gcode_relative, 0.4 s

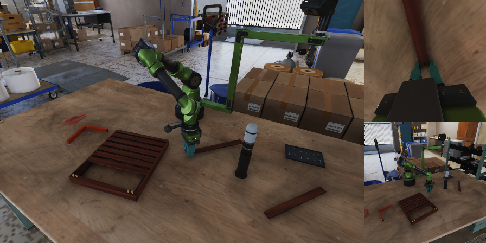R 303 164 14, 0 0 -100, 64 77 0, 24. Camera 871 459 586, -72 -42 -54, -51 86 1

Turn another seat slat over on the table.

G91 G1 X0.0 Y0.0 Z0.0 A0.0 B0.0 C0.0 S40.4
